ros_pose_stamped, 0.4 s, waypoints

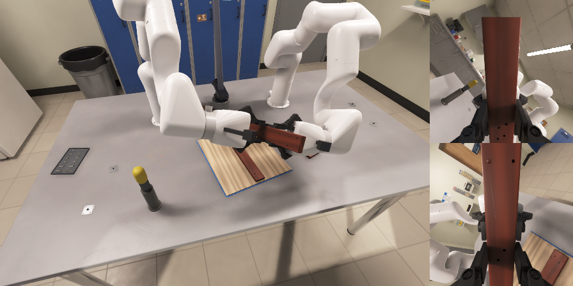R 539 -18 266, 0 94 -33, 49 -29 -82, 40. L 571 25 270, -1 -94 34, -49 30 81, 40. Camera 940 -231 658, -69 14 -71, 22 98 -2
right_pose: {position: {x: 0.5387, y: -0.0177, z: 0.2659}, orientation: {x: -0.788, y: -0.208, z: -0.149, w: 0.560}}
right_gripper: {position: 0.0400}
left_pose: {position: {x: 0.5712, y: 0.0249, z: 0.2702}, orientation: {x: 0.552, y: -0.150, z: 0.207, w: 0.793}}
left_gripper: {position: 0.0399}

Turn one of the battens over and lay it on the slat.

right_pose: {position: {x: 0.5381, y: -0.0177, z: 0.2659}, orientation: {x: -0.788, y: -0.209, z: -0.148, w: 0.560}}
right_gripper: {position: 0.0303}
left_pose: {position: {x: 0.5722, y: 0.0250, z: 0.2702}, orientation: {x: 0.552, y: -0.150, z: 0.207, w: 0.793}}
left_gripper: {position: 0.0591}
